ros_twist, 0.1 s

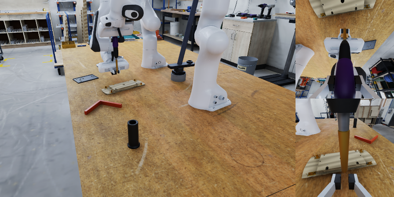R 399 -94 77, -4 96 -26, 100 4 0, 14. L 398 -77 280, 4 -44 -89, 100 8 0, 34. Camera 692 1173 509, -33 -84 -44, -93 37 0

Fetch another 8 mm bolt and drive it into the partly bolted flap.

right_twist: {linear: {x: 0.008, y: -0.074, z: 0.000}, angular: {x: -0.02, y: -0.04, z: 0.04}}
right_gripper: {position: 0.014}
left_twist: {linear: {x: 0.014, y: 0.022, z: 0.006}, angular: {x: 0.00, y: 0.00, z: 0.00}}
left_gripper: {position: 0.000}
